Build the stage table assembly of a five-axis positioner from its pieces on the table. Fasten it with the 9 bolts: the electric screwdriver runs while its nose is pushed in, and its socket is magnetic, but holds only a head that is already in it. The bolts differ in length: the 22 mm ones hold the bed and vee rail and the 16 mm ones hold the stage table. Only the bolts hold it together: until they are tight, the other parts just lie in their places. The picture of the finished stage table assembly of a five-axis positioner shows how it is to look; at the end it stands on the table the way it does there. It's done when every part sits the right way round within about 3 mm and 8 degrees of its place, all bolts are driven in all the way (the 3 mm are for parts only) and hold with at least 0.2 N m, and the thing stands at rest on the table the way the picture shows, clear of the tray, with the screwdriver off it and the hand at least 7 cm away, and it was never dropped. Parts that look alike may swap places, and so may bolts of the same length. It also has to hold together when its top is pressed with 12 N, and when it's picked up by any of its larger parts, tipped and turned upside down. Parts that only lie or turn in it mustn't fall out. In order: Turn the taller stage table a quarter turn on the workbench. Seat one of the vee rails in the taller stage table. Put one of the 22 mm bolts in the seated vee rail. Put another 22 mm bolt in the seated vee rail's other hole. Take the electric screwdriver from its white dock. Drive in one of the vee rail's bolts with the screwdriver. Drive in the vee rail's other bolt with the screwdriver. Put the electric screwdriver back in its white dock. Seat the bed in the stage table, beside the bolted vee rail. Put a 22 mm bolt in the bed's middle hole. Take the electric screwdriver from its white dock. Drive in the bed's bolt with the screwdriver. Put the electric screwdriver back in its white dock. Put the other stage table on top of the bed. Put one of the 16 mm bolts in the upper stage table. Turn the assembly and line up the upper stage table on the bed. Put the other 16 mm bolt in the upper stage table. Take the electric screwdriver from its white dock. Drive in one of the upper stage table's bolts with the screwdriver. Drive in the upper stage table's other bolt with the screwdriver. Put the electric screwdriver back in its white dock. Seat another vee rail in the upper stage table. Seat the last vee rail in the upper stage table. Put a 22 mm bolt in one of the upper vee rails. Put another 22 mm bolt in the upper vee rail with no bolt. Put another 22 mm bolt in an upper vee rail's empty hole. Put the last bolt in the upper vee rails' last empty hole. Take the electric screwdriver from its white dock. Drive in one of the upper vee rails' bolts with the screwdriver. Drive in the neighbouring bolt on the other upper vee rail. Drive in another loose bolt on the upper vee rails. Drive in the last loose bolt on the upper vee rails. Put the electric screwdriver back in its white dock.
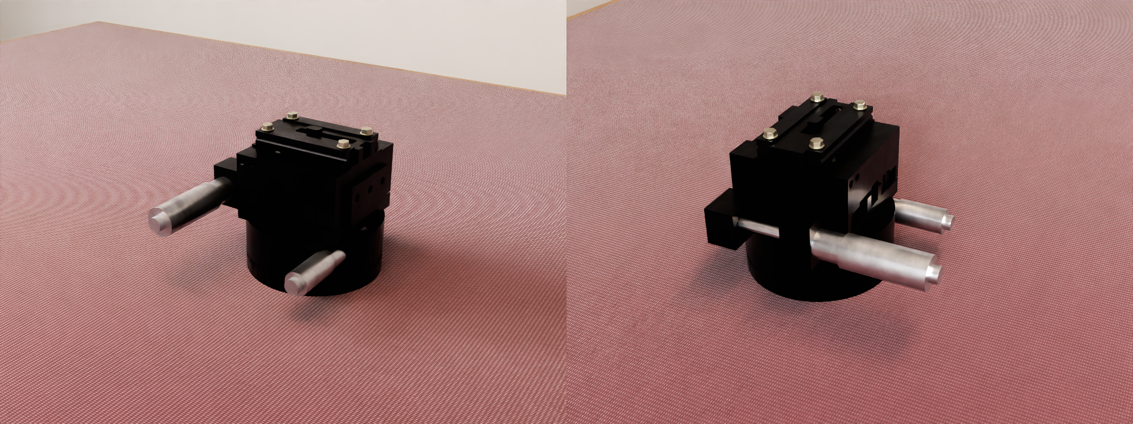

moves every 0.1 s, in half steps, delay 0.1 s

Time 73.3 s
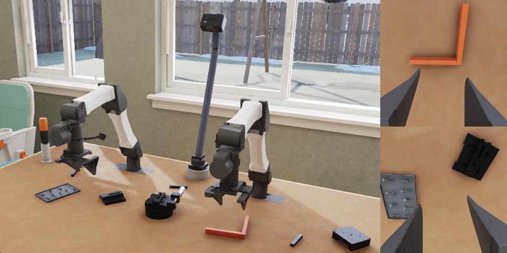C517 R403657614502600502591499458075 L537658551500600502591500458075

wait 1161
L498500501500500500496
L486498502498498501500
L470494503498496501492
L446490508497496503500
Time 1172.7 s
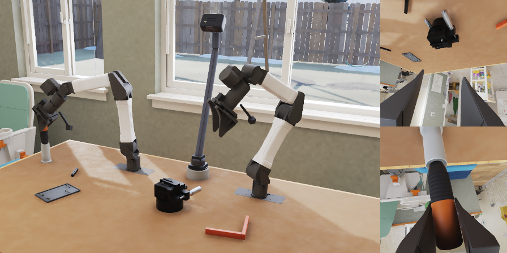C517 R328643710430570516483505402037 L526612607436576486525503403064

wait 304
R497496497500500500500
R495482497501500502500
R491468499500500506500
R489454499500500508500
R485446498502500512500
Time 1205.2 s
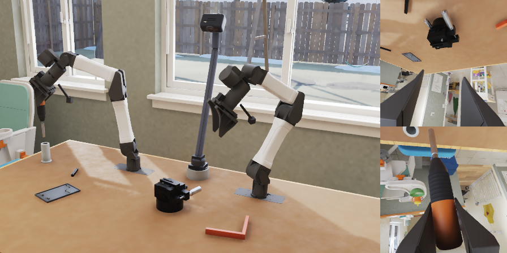C517 R334608693428570505498505400037 L526612607436575486525503403064

R562456389496466520500
R567460392495464518500
R572466394493462517500
R570468395493460517500
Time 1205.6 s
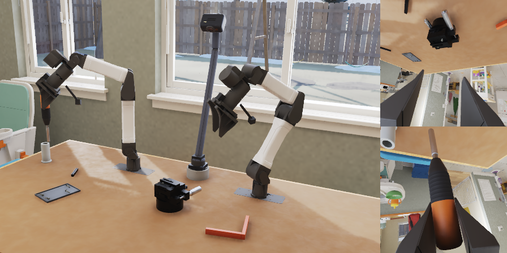C517 R346607674429569490518504402037 L526612607436575486525503403064

R569468391493460517500
R564468386493458517500
R562464383490456516500
R563464385488454514500
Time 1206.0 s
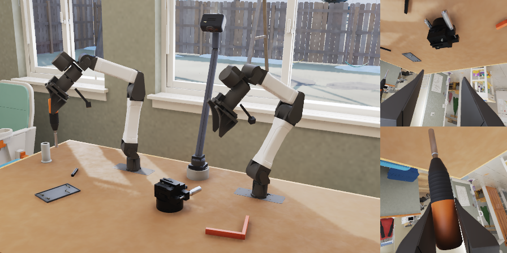C517 R360608656434570472541503409037 L526612607436575486525503403064

R568462387488454514500
R577462391487454512500
R584462393487452512500
R594464398486452510500
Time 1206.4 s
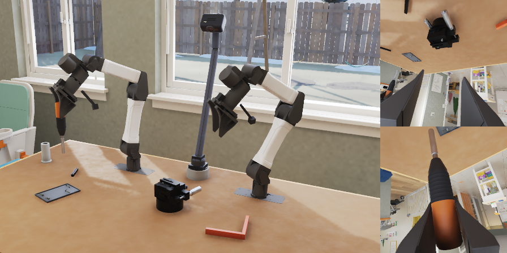C517 R373608638444569455563501423037 L526612607436575486525503403064

R601464405485452511500
R607466413484452509500
R613468419483452507500
R617466425483452505500
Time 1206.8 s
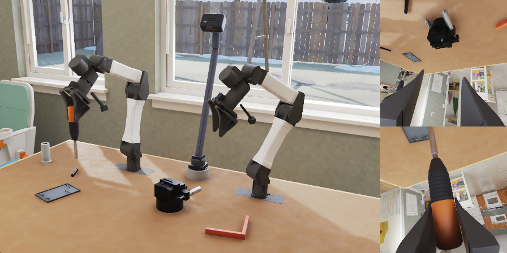C517 R391608623459570441582500443037 L526612607436575486525503403064

R622464434483452505500
R626462441482452503500
R630462448482454503500
R629462448482454501500
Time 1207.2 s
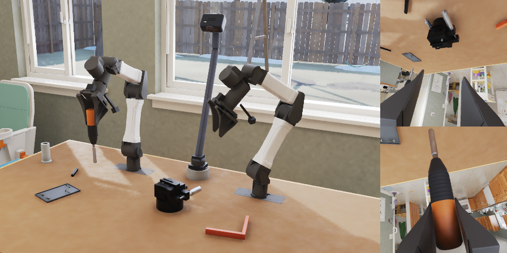C517 R412608613478570432595499469036 L526612607436575486525503403064

R627460443481454500500
R623458435481456500500
R621458432480460498500
R624460433482460497500
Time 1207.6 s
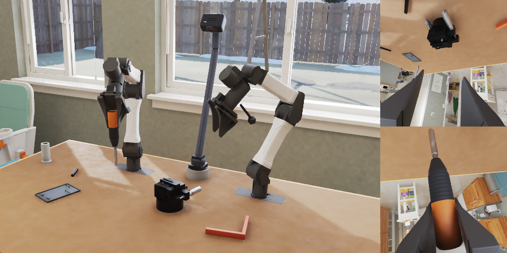C517 R433608606498570428600498495036 L526612607436575486525503403064

R627460438482462495500
R634458445482462495500
R634458453481464493500
R626458462481466493500
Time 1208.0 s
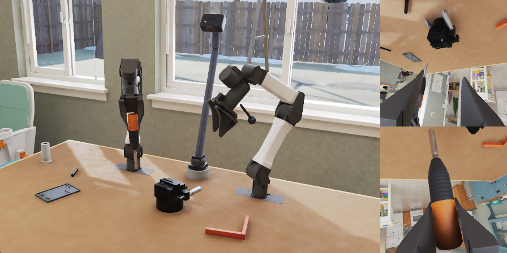C517 R454608598515570430598497518036 L526612607436575486525503403064

R612460470481472493500
R589464477481478493500
R568472483483484491500
R545478484483490491500
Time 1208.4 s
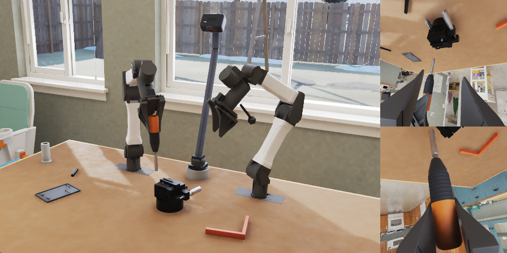C517 R472608595527570434594496534036 L526612607436575486525503403064

R528486481483494493500
R516486483
hold
hold
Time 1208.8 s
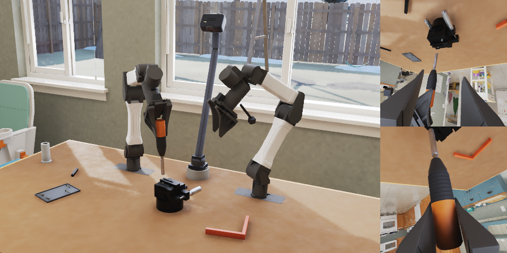C517 R477612594530570436592496538036 L526612607436575486525503403064

R510452486
R510452486
hold
hold
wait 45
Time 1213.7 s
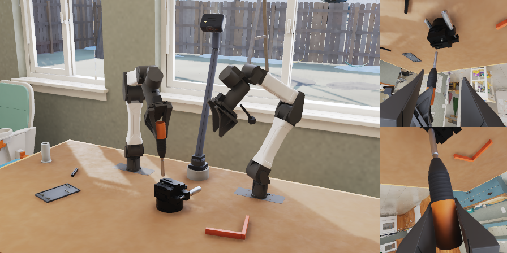C517 R477613595530571436592496538036 L526612607436575486525503403064

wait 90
R508458485
R506462486
R508468485
R508470485481500491500
R507472483
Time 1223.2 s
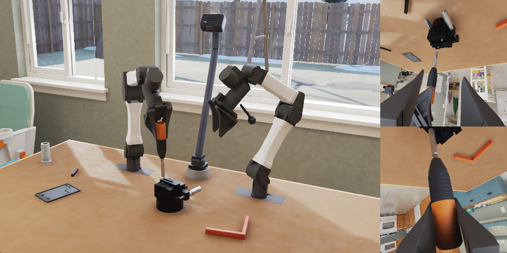C517 R476614594530570436592496538036 L526612607436575486525503403064

R505470484
R502468480
R500466479481502493500
R500466479
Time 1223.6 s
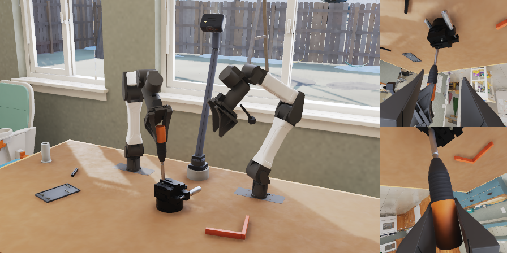C517 R476617594530570436592495538036 L526612607436575486525503403064

R501464483
hold
hold
hold
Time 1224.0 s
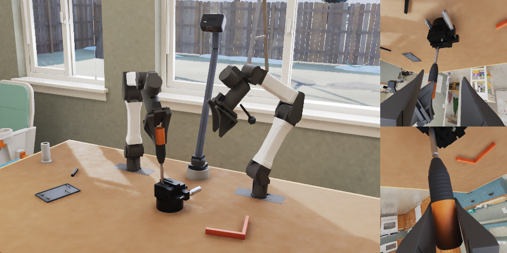C517 R476619594529571435593496537036 L526612607436575486525503403064

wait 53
R508450485
R509446489481498491500
R509444489
hold
R510446484
hold
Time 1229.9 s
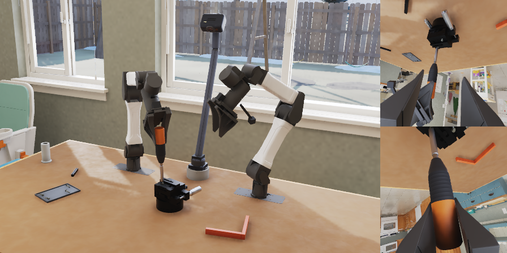C517 R476618595529571436592496538036 L526612607436575486525503403064

R510454484
R509460483
R511462482
R512462484
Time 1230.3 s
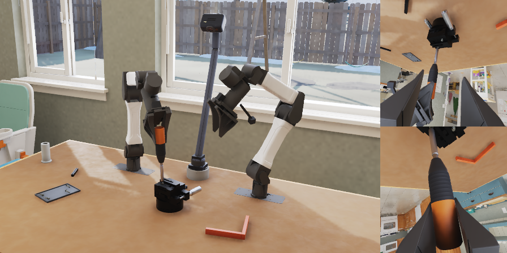C517 R476618594530570435593496538036 L526612607436575486525503403064

hold
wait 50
R510454486
R511452488481498491500
hold
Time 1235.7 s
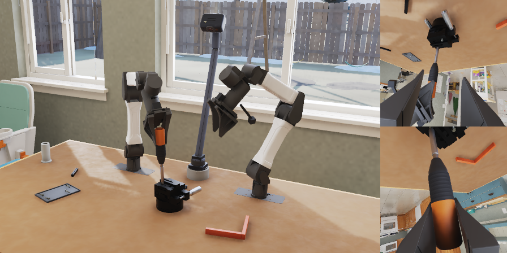C517 R476619594530571436592496538036 L526612607436575486525503403064

R510456484
R512462484483498493500
R514466483484498495500
R509468481486500494500
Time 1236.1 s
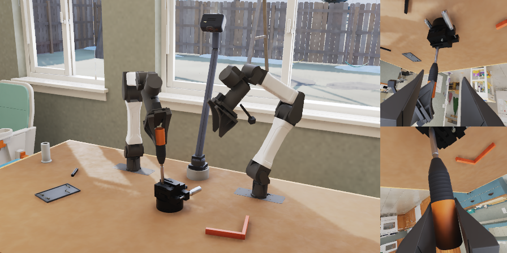C517 R476619594530571436592496538036 L526612607436575486525503403064

R507470481
R506472486488500495500
R505476488491498497500
R506474486488498495500
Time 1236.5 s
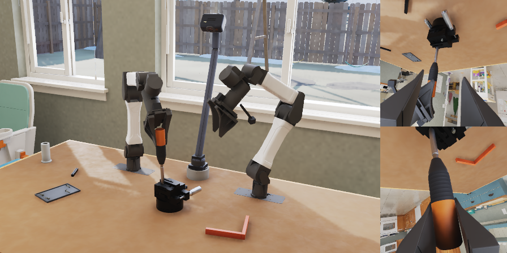C517 R476620594529571436592496538036 L526612607436575486525503403064

R514470483486498494500
R505472484
R498472486488502495500
R505472484488500493500
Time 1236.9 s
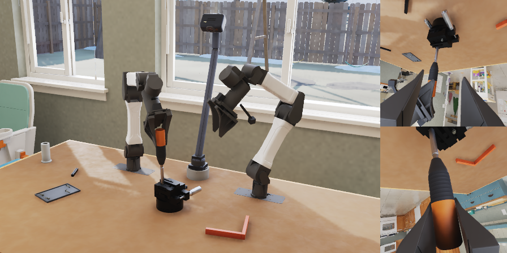C517 R476620594529571436592496538036 L526612607436575486525503403064

R511470482486498494500
R505470484488500493500
R498472486488502495500
R505470484
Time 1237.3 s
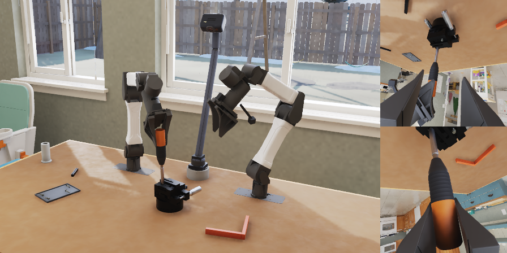C517 R476620594529571436592496538036 L526612607436575486525503403064

R511468482486500494500
R504468484
R495470489488502495500
R503470491
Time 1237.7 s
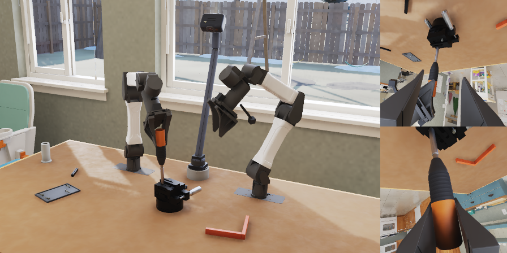C517 R476620594529571436592496538036 L526612607436575486525503403064

R509470489488498495500
R511470488
hold
hold
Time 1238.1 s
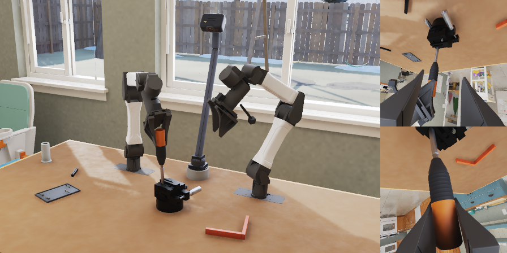C517 R476620594530571437592496538036 L526612607436575486525503403064

hold
hold
hold
hold
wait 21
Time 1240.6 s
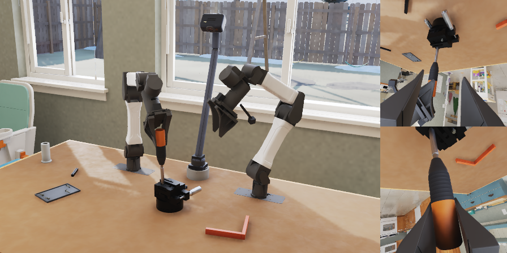C517 R476620594530571437592496538036 L526612607436575486525503403064

hold
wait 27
R503478491491500497500
R499490496496500499500
R498506507502500501500
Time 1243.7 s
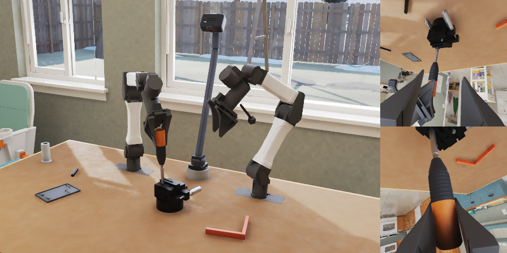C517 R476620594529572437592496538036 L526612607436575486525503403064

R495520516509500503500
R491534524515500508500
R487548531522500510500
R481560539527500513500
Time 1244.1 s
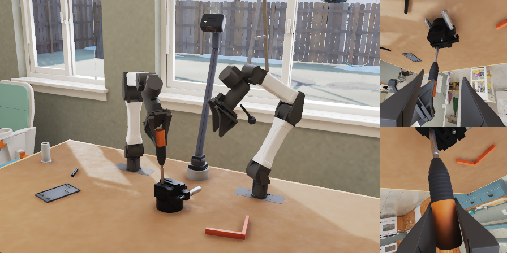C517 R476621594529572437592496538036 L526612607436575486525503403064

R479570548532500515500
R476572551534502515500
hold
hold
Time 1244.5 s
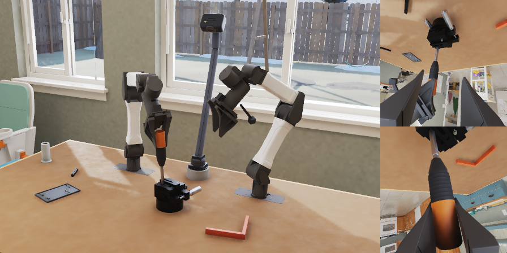C517 R476622594529572437592496538036 L526612607436575486525503403064

R475570549
hold
hold
hold
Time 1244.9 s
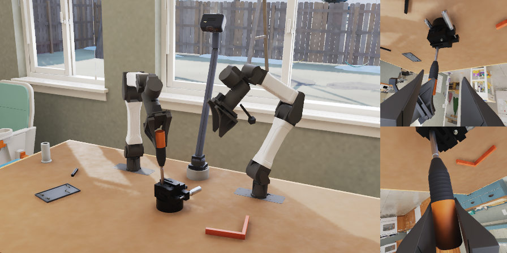C517 R476622594529572437592496538036 L526612607436575486525503403064

hold
hold
hold
hold
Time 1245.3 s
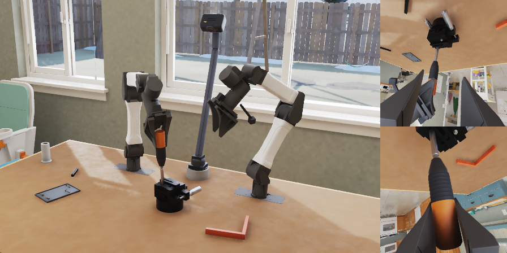C517 R476622594529572437592496538036 L526612607436575486525503403064

hold
hold
hold
hold
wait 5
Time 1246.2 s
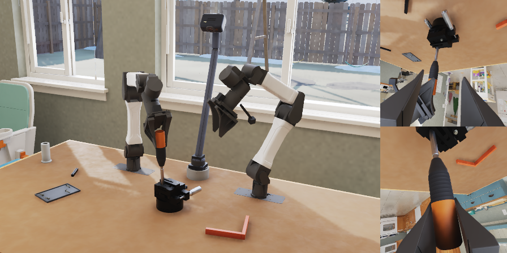C517 R476622594529572437592496538036 L526612607436575486525503403064

hold
hold
hold
hold
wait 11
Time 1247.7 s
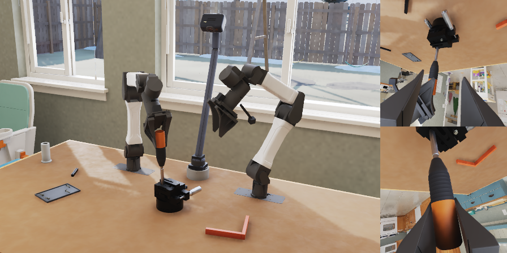C517 R476622594529572437592496538036 L526612607436575486525503403064

hold
hold
hold
hold
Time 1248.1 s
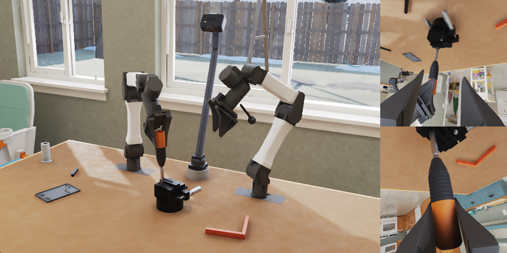C517 R476622594529572437592496538036 L526612607436575486525503403064

hold
hold
hold
hold
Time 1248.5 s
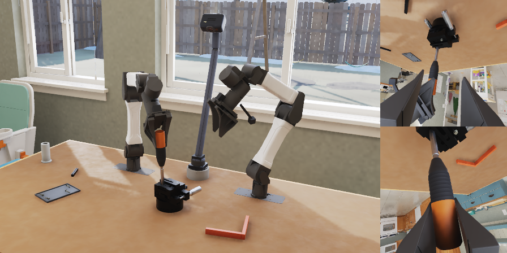C517 R476622594529572437592496538036 L526612607436575486525503403064

hold
hold
hold
hold
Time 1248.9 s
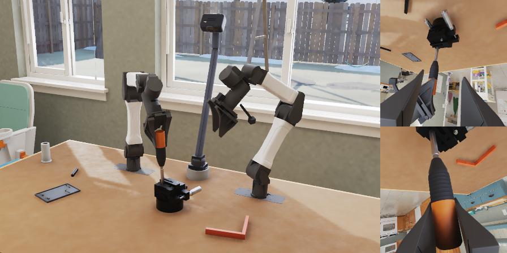C517 R476622594529572437592496538036 L526612607436575486525503403064

hold
hold
hold
hold
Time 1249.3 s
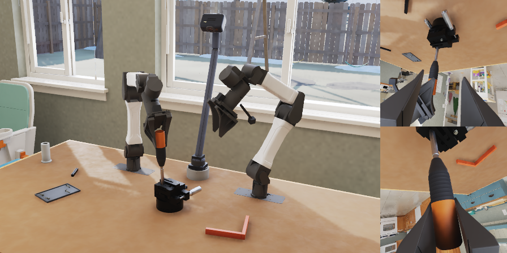C517 R476622594529572437592496538036 L526612607436575486525503403064

hold
hold
hold
hold
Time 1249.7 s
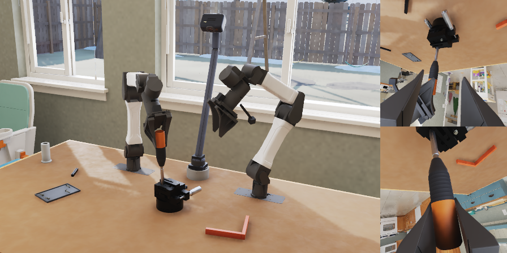C517 R476622594529572437592496538036 L526612607436575486525503403064

hold
hold
hold
hold
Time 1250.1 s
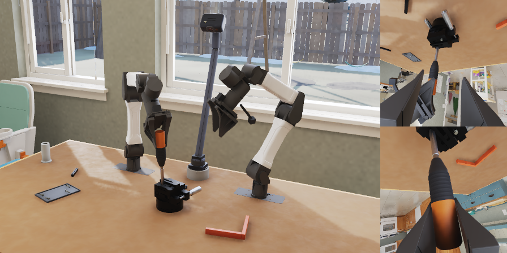C517 R476622594529572437592496538036 L526612607436575486525503403064

hold
hold
hold
hold
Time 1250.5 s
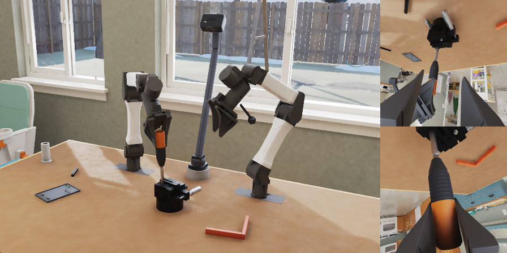C517 R476622594529572437592496538036 L526612607436575486525503403064

hold
hold
hold
hold
hold
